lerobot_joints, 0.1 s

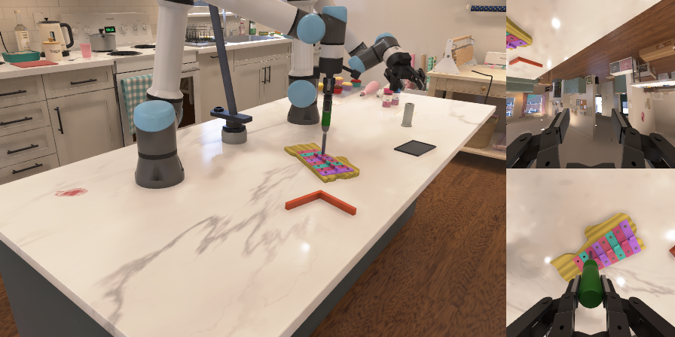R joints 42 10 101 110 90 14, 376 40 203, 0 0 -100, 46 -89 0, 29. L joints -27 -4 142 171 30 -53, 558 289 250, 64 -64 -42, 71 70 0, 61. Camera 979 -1115 516, -57 72 -39, 78 62 1
{"right_j1.pos": 41.5, "right_j2.pos": 10.1, "right_j3.pos": 100.5, "right_j4.pos": 110.5, "right_j5.pos": 89.8, "right_j6.pos": 13.8, "right_grip.pos": 34, "left_j1.pos": -26.9, "left_j2.pos": -3.7, "left_j3.pos": 141.8, "left_j4.pos": 171.5, "left_j5.pos": 30.3, "left_j6.pos": -52.7, "left_grip.pos": 71}

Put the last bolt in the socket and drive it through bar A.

{"right_j1.pos": 41.5, "right_j2.pos": 10.3, "right_j3.pos": 101.1, "right_j4.pos": 111.4, "right_j5.pos": 89.8, "right_j6.pos": 13.9, "right_grip.pos": 0, "left_j1.pos": -26.9, "left_j2.pos": -3.7, "left_j3.pos": 141.8, "left_j4.pos": 171.5, "left_j5.pos": 30.3, "left_j6.pos": -52.7, "left_grip.pos": 71}
